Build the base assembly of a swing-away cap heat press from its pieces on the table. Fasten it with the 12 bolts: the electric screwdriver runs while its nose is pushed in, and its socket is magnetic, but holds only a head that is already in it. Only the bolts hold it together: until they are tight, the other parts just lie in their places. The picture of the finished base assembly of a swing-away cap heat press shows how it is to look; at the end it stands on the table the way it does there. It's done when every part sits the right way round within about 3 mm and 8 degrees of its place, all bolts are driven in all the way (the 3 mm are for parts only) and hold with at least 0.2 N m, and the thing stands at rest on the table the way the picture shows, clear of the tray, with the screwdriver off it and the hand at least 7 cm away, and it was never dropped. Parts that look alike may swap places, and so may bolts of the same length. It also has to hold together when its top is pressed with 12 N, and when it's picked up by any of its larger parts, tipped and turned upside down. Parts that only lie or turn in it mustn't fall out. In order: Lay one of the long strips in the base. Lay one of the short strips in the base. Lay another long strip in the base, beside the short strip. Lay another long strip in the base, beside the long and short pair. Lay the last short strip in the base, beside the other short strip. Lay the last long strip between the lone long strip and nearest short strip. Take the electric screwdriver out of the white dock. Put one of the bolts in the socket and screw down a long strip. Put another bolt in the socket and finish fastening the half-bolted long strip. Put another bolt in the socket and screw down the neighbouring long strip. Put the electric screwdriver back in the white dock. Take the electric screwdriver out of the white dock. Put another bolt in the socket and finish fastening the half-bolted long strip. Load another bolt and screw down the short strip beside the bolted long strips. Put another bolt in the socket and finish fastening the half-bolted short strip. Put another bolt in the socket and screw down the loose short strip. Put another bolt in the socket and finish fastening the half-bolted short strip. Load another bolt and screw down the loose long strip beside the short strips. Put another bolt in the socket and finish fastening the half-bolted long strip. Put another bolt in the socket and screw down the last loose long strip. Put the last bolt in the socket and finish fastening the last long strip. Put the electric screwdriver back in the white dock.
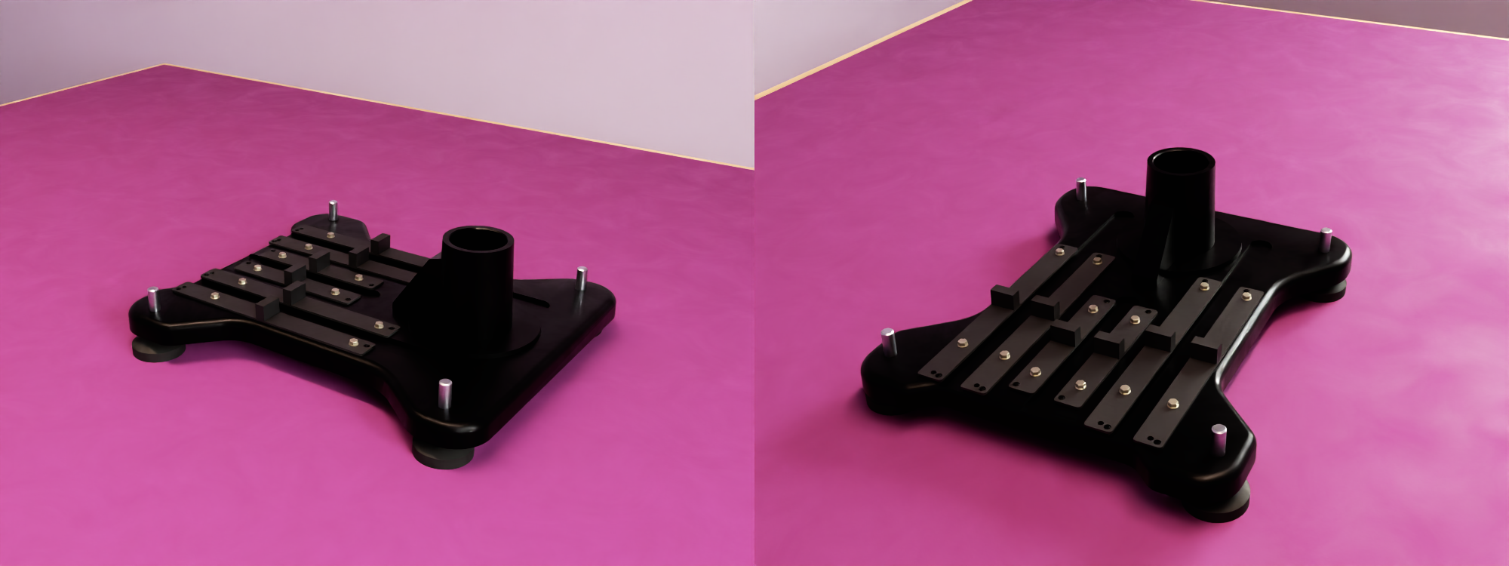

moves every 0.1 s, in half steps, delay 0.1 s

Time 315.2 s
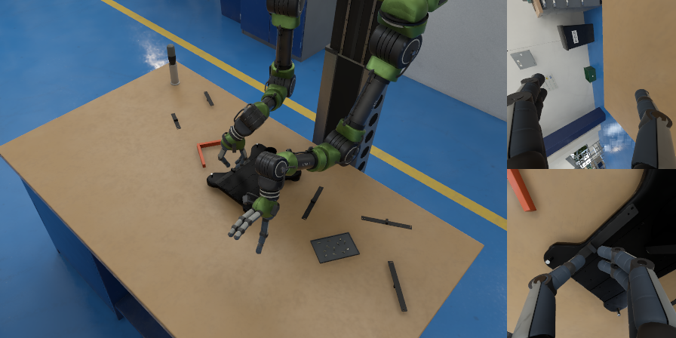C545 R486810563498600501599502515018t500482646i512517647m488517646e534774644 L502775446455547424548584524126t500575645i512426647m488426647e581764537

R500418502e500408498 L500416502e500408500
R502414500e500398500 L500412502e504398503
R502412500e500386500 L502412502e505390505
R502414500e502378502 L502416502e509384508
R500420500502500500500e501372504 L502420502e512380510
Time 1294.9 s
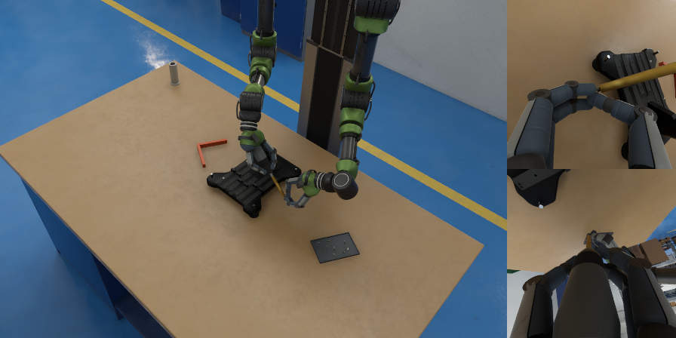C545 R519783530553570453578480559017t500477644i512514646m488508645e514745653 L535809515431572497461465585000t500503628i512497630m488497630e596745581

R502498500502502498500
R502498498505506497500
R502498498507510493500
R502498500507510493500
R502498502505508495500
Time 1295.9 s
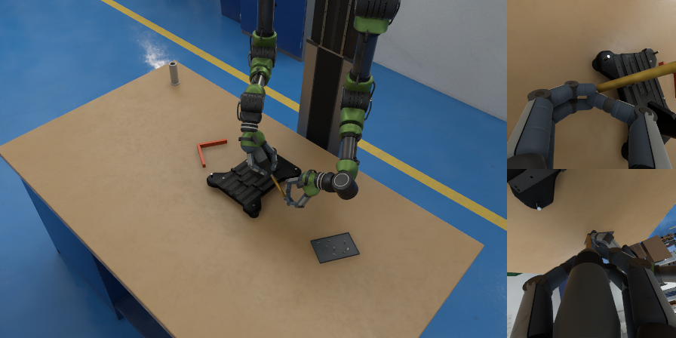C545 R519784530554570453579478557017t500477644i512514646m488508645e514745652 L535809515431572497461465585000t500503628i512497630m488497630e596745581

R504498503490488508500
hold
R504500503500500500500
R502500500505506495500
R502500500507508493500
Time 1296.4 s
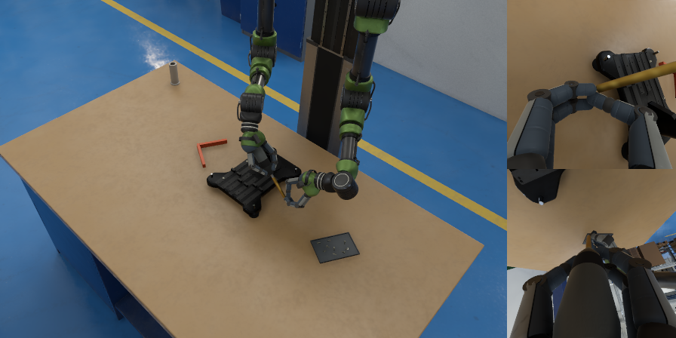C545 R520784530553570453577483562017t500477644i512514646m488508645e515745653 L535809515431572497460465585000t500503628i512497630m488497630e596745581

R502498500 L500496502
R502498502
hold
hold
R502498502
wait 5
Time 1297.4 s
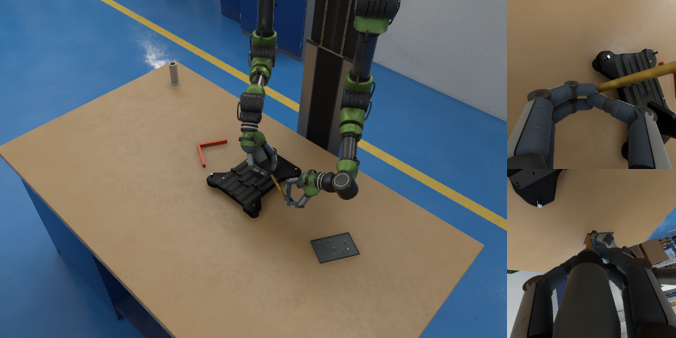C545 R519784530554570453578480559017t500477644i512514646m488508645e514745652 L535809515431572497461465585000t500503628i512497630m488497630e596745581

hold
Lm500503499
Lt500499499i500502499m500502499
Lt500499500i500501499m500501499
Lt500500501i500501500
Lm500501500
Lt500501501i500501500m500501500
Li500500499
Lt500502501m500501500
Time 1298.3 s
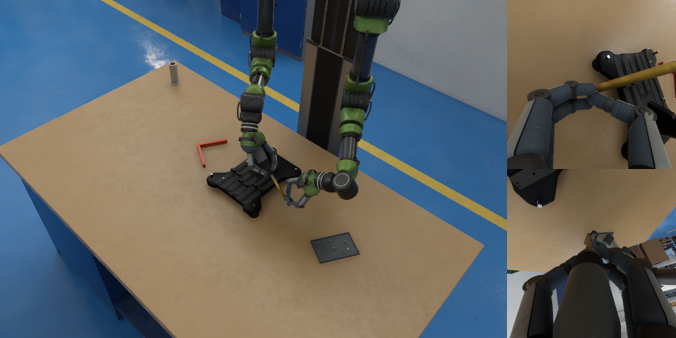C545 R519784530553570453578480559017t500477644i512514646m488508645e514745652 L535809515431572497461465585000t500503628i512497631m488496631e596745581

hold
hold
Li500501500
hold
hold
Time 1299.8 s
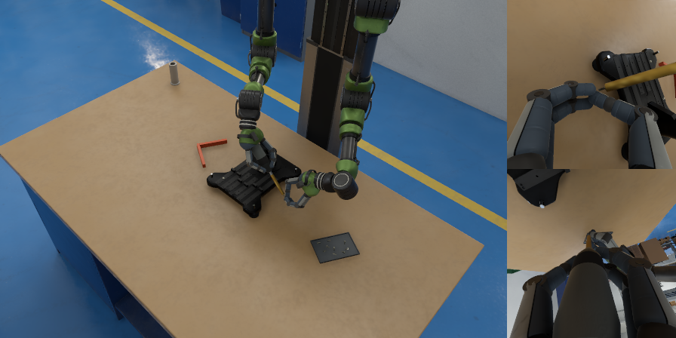C545 R518782531554570453578480559017t500477644i512514646m488508645e515745653 L535809515431572497461465585000t500505630i512496630m488496631e596745581

R499496504 Lt500499500
Lt500499500m500501500
hold
hold
hold
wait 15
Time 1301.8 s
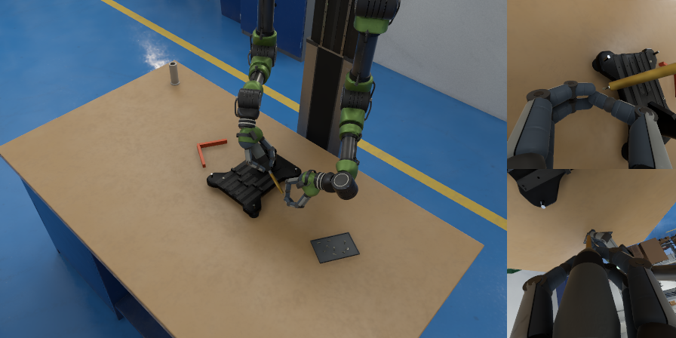C545 R517781532554570453578479559017t500477644i512514646m488508645e515745654 L535809515431572497461465585000t500504629i512496630m488496631e596745581

hold
hold
hold
hold
hold
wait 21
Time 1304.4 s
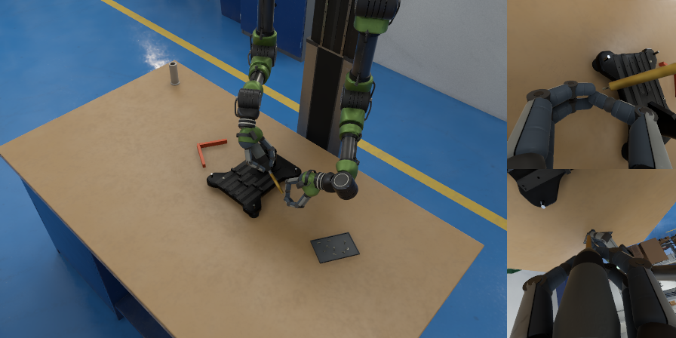C545 R517781532554570453578479559017t500477644i512514646m488508645e515745654 L535809515431572497461465585000t500504629i512496630m488496631e596745581

hold
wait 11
L502500502
R497492506 L507506495498500498500
R492488511 L513516486496502497500
R488486512502500502500 L520526469493506493500
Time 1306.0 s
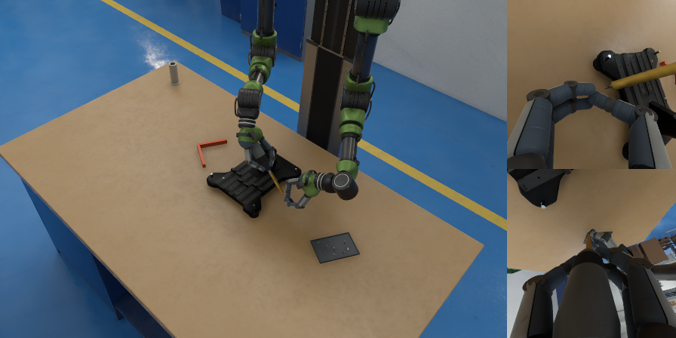C545 R517781532554570453578479559017t500477644i512514646m488508645e515745654 L535810514431573497460466585000t500504629i512496630m488496631e596745581

R486488512503498505500 L525534454490510490500
R484492511504498509500 L532536437485514483500t500502500i500498500m500499499
R479494512508498512500 L536536429481516480500t500506500i500495500m500495499
R477498514510498514500 L541532426480520478500t500509500i500492500m500492499
R473500513511496516500 L542528429480522476500m500493500
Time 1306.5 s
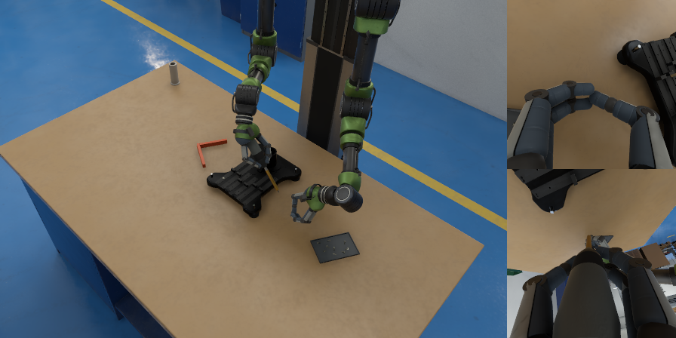C545 R513780534551574456578481559017t500477644i512514646m488508645e515745654 L542818502438579495466478591000t500507629i512494630m488494630e594744569

R471502515513496517500 L543524435482524476500
R469500514515496519500 L544522441482524476500
R468500516517498519500 L544518449484526477500i500499500
R468500516515498519500 L543516455484526477500
R470502517515498517500 L542512461486526477500
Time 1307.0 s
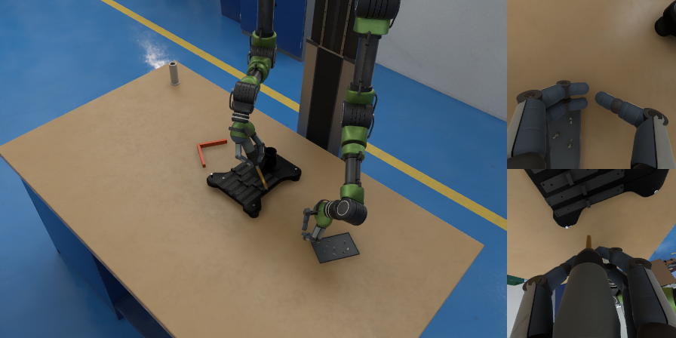C545 R506781537541585466579486559017t500477644i512514646m488508645e514745651 L552823488451587495482496598008t500514629i512488630m488488630e592741554

R470500517515498517500 L541510465486526477500
R473500515513498515500 L541506465486528477500
R475500516513496515500 L541504467486528477500
R475502516512496514500 L541500469488528477500
R475500514511496516500 L540498473488528477500
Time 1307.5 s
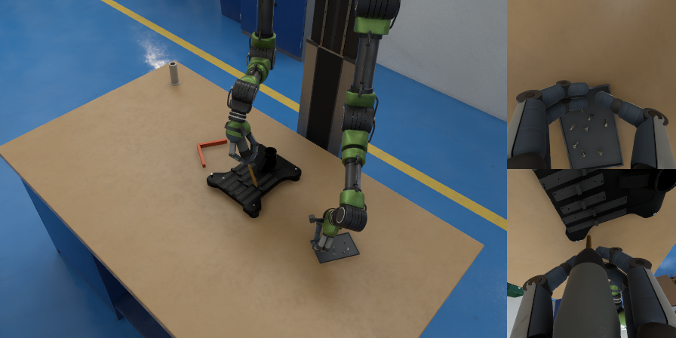C545 R500782540531592476579489560017t500477644i512514646m488508645e513744648 L561826480465594494503508600009t500514629i512488630m488488630e591738545

R473500515513498517500 L541498477490528478500
R471498515515498519500 L540498481490528478500
R468498516515496519500 L538496483490528478500
R468498516515496519500 L535496486490528478500
R468498518515496519500 L534496492490526476500
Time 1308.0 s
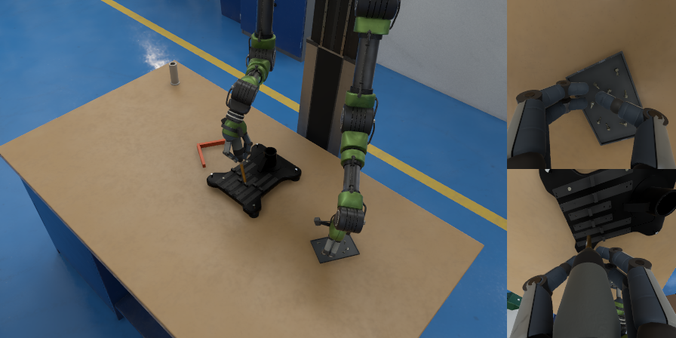C545 R493782543519597487579493561017t500477644i512514646m488508645e513744645 L570826474480598492526513596009t500514629i512488630m488488630e590737541

R470498519515496519500 L533498496490526476500
R470498517513498517500 L533498500490526476500
R475498516513498515500 L532496502490526476500
R479502512512498512500 L530494504488526475500
R484508509508498510500 L528494505488524475500
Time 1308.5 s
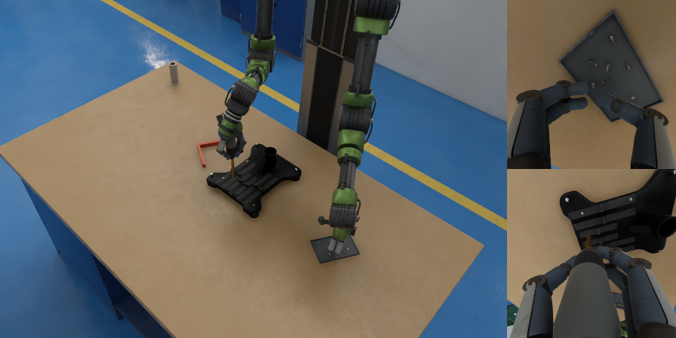C545 R487783547507600498578496562017t500477644i512514646m488508645e513744643 L578826473495599488547513587009t500514629i512488630m488488630e588737544

R488516508505500507500 L523498506490520478500
R493522507503500505500 L517500505491516482500
R497524506 L513508507494512487500
R499522504 L507514503
R500514502 L504512503
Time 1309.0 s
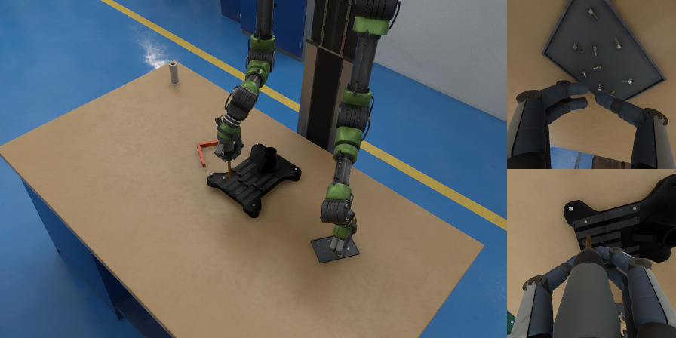C545 R484787548502600501578497562017t500477644i512514646m488508645e512744642 L583826474507598482560511579009t500514629i512488630m488488630e588739549

hold
R500498502
hold
hold
hold
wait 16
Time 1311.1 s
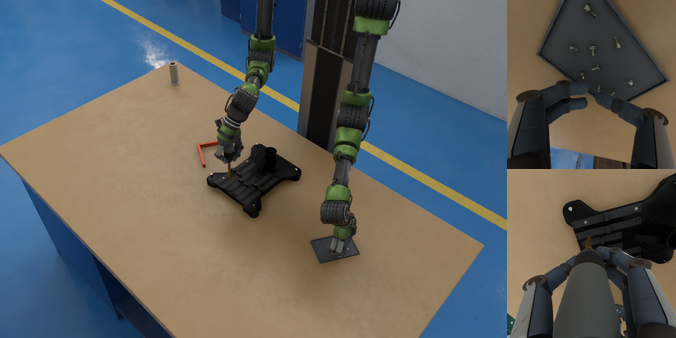C545 R484789548502600501578497562017t500477644i512514646m488508645e513744643 L583828474508598481561510579009t500514629i512488630m488488630e588739548

hold
hold
hold
hold
hold
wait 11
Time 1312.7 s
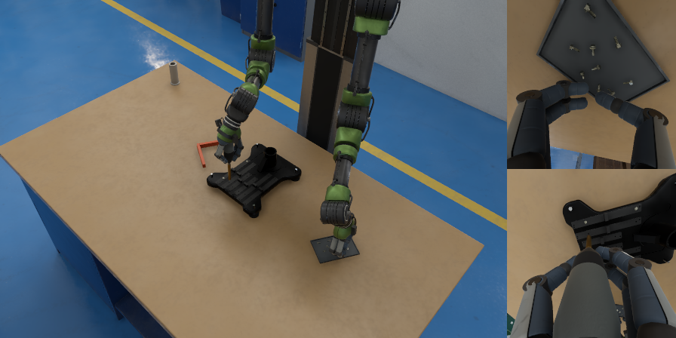C545 R484789548502600501578497562017t500477644i512514646m488508645e513744643 L583828474508598481561510579009t500514629i512488630m488488630e588739548

hold
hold
hold
hold
hold
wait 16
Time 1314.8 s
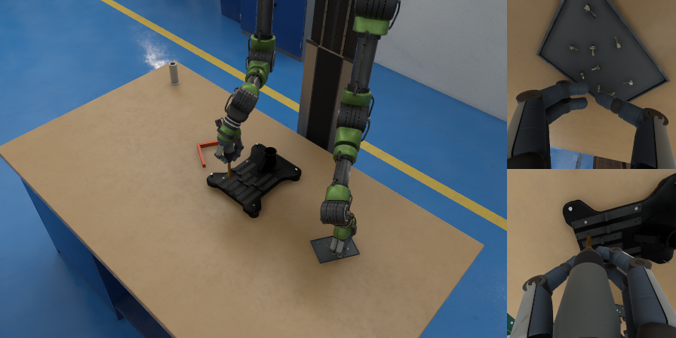C545 R484789548502600501578497562017t500477644i512514646m488508645e513744643 L583828474508598481561510579009t500514629i512488630m488488630e588739548

hold
hold
hold
hold
hold
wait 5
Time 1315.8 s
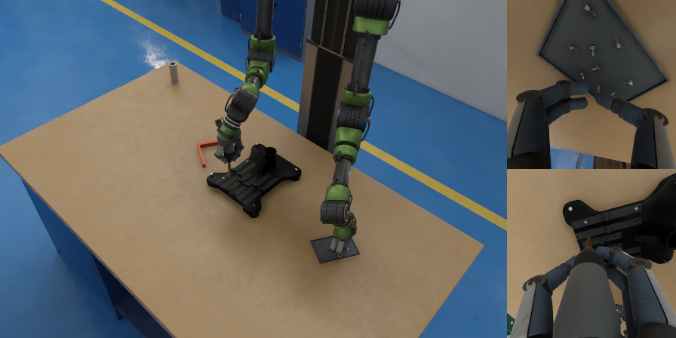C545 R484789548502600501578497562017t500477644i512514646m488508645e513744643 L583828474508598481561510579009t500514629i512488630m488488630e588739548

hold
hold
hold
hold
hold
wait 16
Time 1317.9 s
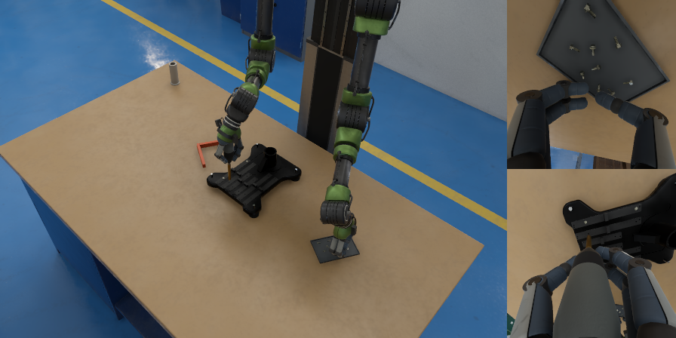C545 R484789548502600501578497562017t500477644i512514646m488508645e513744643 L583828474508598481561510579009t500514629i512488630m488488630e588739548

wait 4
R499498504
R497502506
R497504507
R497506507
R497506506
R499504504
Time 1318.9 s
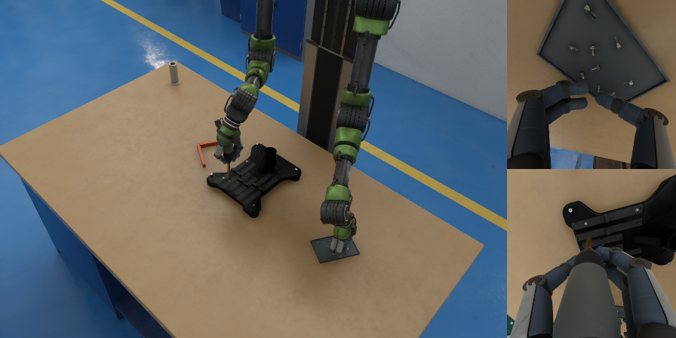C545 R484790549502600501578497562017t500477644i512514646m488508645e513744643 L583828474508598481561510579009t500514629i512488630m488488630e588739548

R500502502
R500502502
R500502502
R500502502
R502502502
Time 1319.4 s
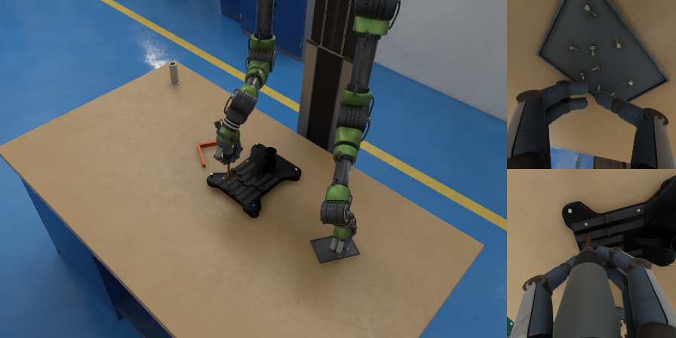C545 R483792549502600501578497562017t500477644i512514646m488508645e513744643 L583828474508598481561510579009t500514629i512488630m488488630e588739548

R502504502
R501504504
R499504504
R500502502
R500502502
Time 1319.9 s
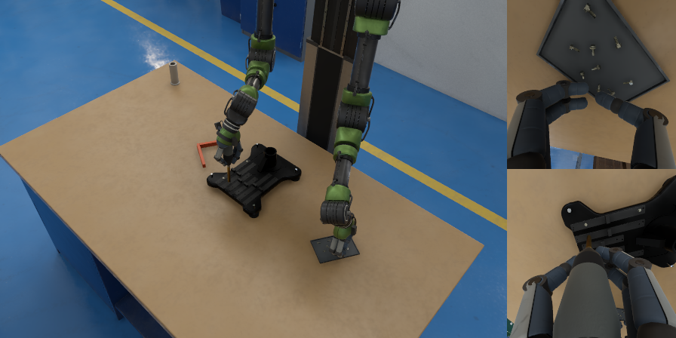C545 R484793549502600501578497562016t500477644i512514646m488508645e513744644 L583828474508598481561510579009t500514629i512488630m488488630e588739548

R499496504
hold
hold
hold
R502496502
hold
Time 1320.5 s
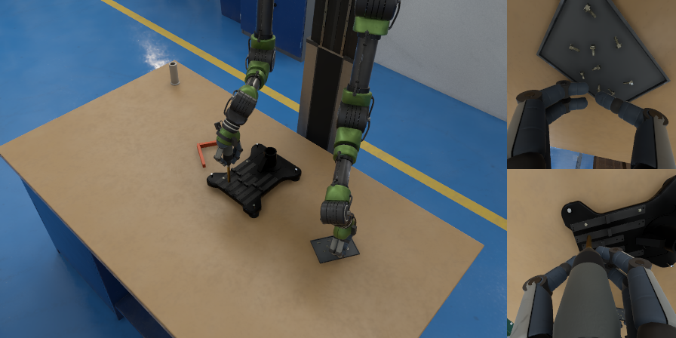C545 R484793549503600501578497562017t500477644i512514646m488508645e513744644 L583828474508598481561510579009t500514629i512488630m488488630e588739548

Rm500487494
hold
hold
hold
hold
hold
hold
hold
hold
hold
hold
hold
hold
hold
hold
hold
hold
hold
hold
hold
hold
hold
hold
hold
hold
hold
hold
hold
Rm500487493
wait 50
R500498502i500478490
R500504502
R500508502
R501514504
R499514504
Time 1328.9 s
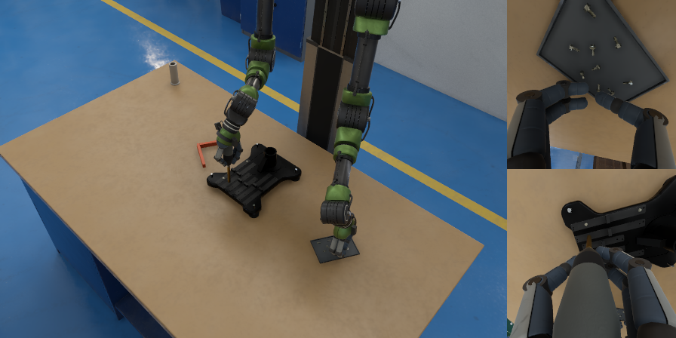C545 R484793548502600501578497562016t500477644i512514646m488508645e513744644 L583828474508598481561510579009t500514629i512488630m488488630e588739548

R499512504
R499512504
R499514504
hold
R501514504
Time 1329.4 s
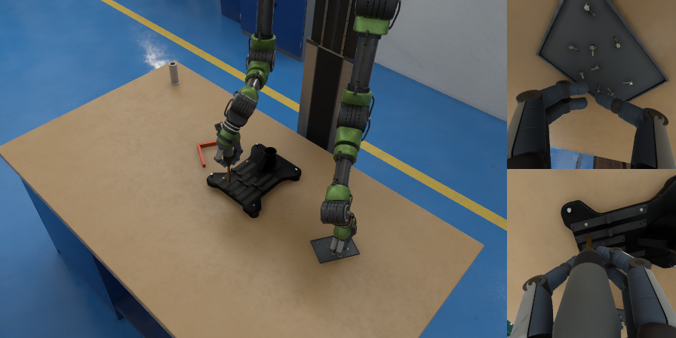C545 R484794548502600501578498562016t500478644i512514646m488508645e513744643 L583828474508598481561511579009t500514629i512488630m488488630e588739548

R501516504
hold
hold
Ri500479491m500486493
hold
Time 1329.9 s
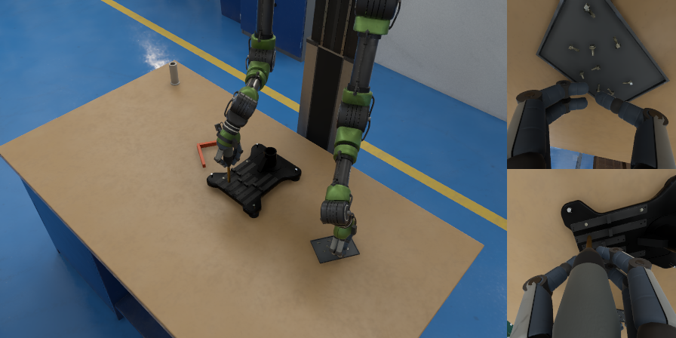C545 R484795548502600502578497562016t500478644i512515646m488508645e513744643 L583828474508598481561511579009t500514629i512488630m488488630e588739548

hold
R501516506
hold
hold
hold
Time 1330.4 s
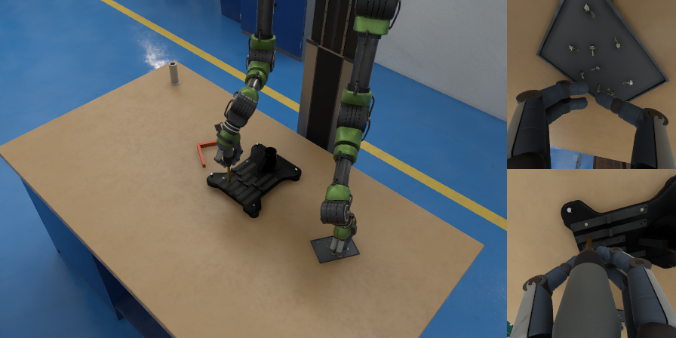C545 R484795548502600502578497562016t500478644i512515646m488508645e513744643 L583828474508598481561511579009t500514629i512488630m488488630e588739548

hold
R501516506
hold
hold
R501516506
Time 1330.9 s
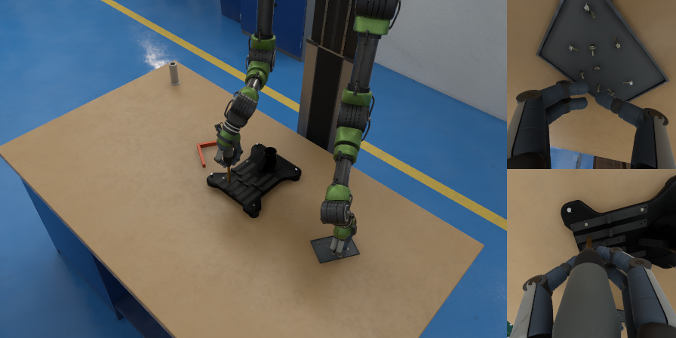C545 R484795548502600501578497562016t500478644i512515646m488508645e513744643 L583828474508598481561511579009t500514629i512488630m488488630e588739548

hold
hold
R501516506
hold
hold
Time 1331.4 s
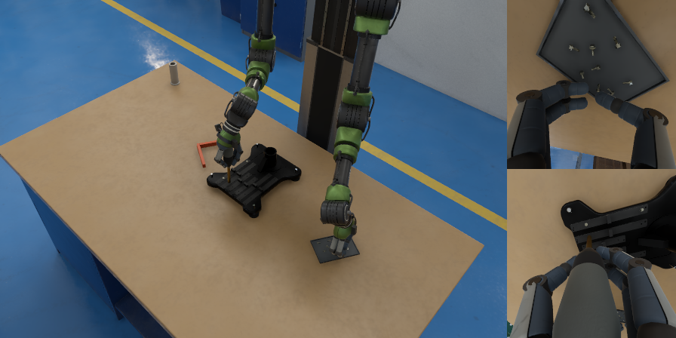C545 R484795548502600501578498562016t500478644i512515646m488508645e513744643 L583828474508598481561511579009t500514629i512488630m488488630e588739548

R499516506
hold
R501516506
R501516506
hold
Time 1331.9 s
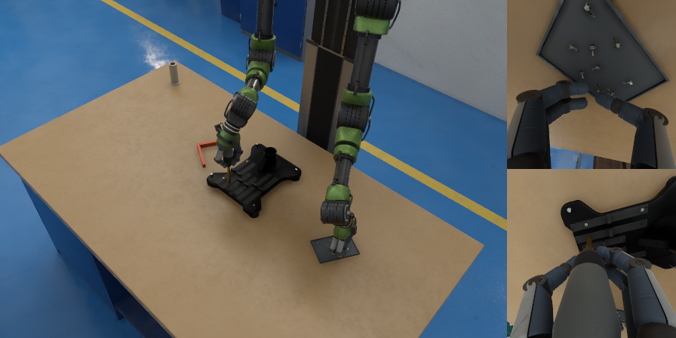C545 R484795548502600501578497562016t500478644i512515646m488508645e513744643 L583828474508598481561511579009t500514629i512488630m488488630e588739548

hold
hold
hold
Ri500478490
hold
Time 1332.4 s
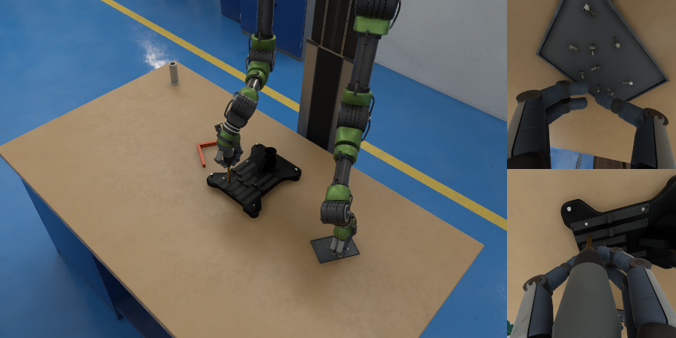C545 R484795548502600501578498563016t500478644i512515647m488507645e513744643 L583828474508598481561511579009t500514629i512488630m488488630e588739548

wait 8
R500510508
R500506508
R501500506
R501492506
R501486506
R501478504
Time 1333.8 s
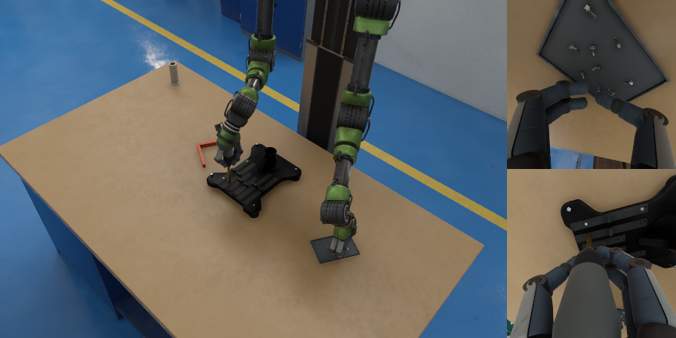C545 R484794548502600501578498562016t500478644i512515647m488507645e513744644 L583828474508598481561510579009t500514629i512488630m488488630e588739548

R504466499m500487493
R507460495
R508464491
R505476495
hold
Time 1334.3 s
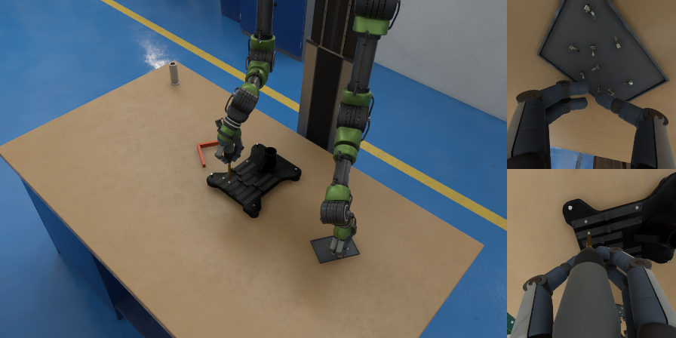C545 R485789547502600501578498562016t500478644i512515647m488507645e513744642 L583828474508598481561510579009t500514629i512488630m488488630e588739549

R500494500
R500496502
hold
hold
hold
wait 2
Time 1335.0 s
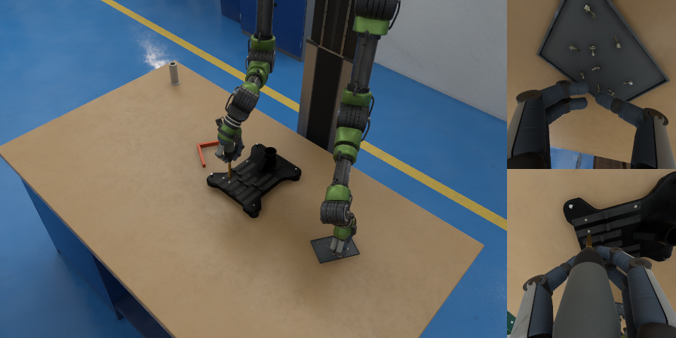C545 R485787547502600501578497562016t500478644i512515647m488507645e512744641 L583828474508598481561510579009t500514629i512488630m488488630e588739548

hold
hold
hold
hold
hold
hold
hold
hold
hold
hold
hold
hold
hold
hold
hold
hold
hold
hold
hold
hold
hold
hold
hold
hold
hold
hold
hold
hold
hold
hold
hold
Rm500488494
hold
hold
hold
Ri500477489
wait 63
Ri500477488
hold
hold
hold
hold
hold
hold
hold
hold
hold
hold
hold
hold
hold
hold
hold
hold
Rm500489495
hold
hold
hold
hold
hold
hold
hold
hold
hold
R499488504
R497470506m500488494
R486456518500504500500
R467456543500510498500
R450468570503518496500
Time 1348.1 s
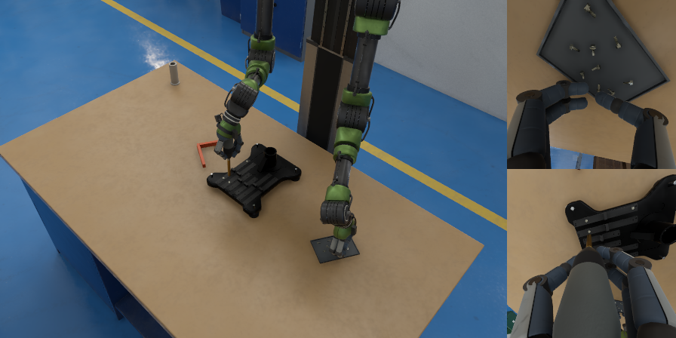C545 R484783548503600501579497561016t500478644i512515647m488507645e512744641 L583828474508598481561510579009t500514629i512488630m488488630e588739548

R438482592503522494500
R435490604503526494500i500476488
R438496612505526495500
R439496615505526495500
R443496617505528495500
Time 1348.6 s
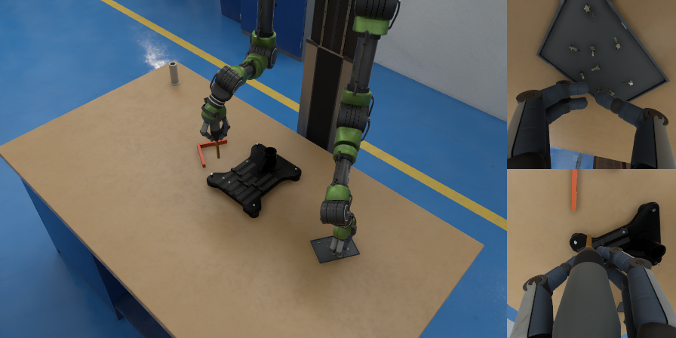C545 R470780569507600503588492546016t500478644i512515647m488507645e514745652 L583828474508598481561510579009t500514629i512488630m488488630e588739548

R447494618505528495500
R447490616505528497500m500489494
R448488614504528499500
R444490613504528499500
R442490613506528499500
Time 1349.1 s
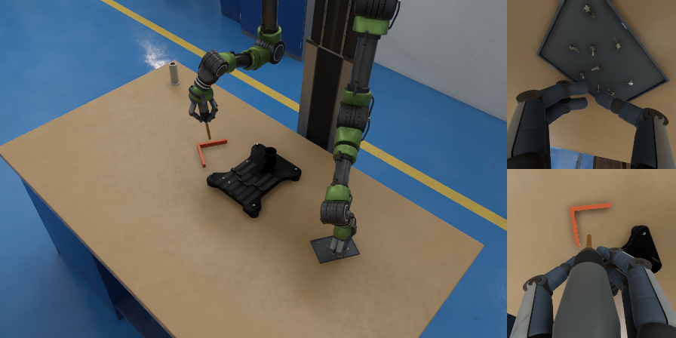C545 R458778594512599503596488526016t500478644i512515647m488507645e520744662 L583828474508598481561510579009t500514629i512488630m488488630e588739548

R438490610506528501500
R436490610506528501500
R434490610504530503500
R434490610504530503500
R438490610504528503500
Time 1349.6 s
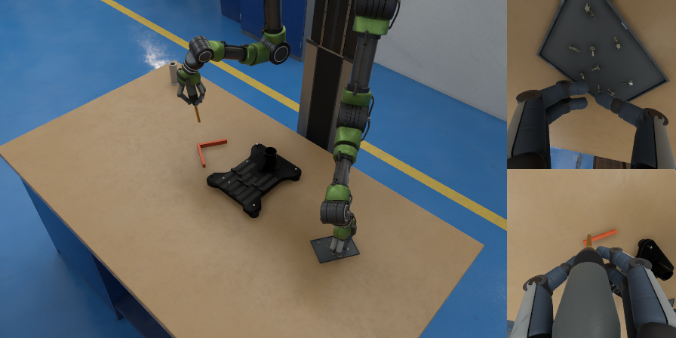C545 R445777618513599503599487504016t500478644i512515647m488507645e525744662 L583828474508598481561510579009t500514629i512488630m488488630e588739548

R442492613504528503500
R445492616504528503500
R449492619504530503500
R453492619504530503500
R455492620504528503500
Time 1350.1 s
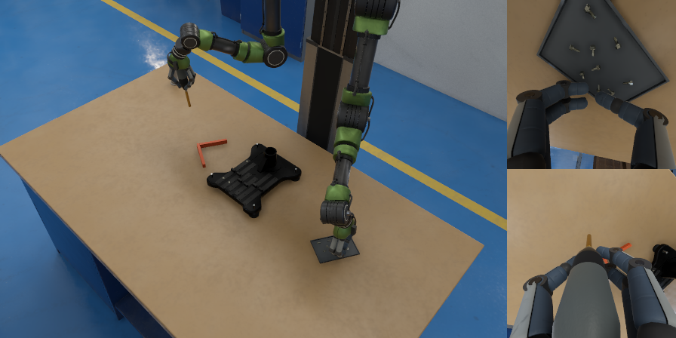C545 R433775640513599501598488484016t500478644i512515647m488507645e524744657 L583828474508598481561511579009t500514629i512488630m488488630e588739548

R454492622505528505500m500489495
R452490621505528505500
R451492621505528505500
R447492618503528505500
R445492616503528507500
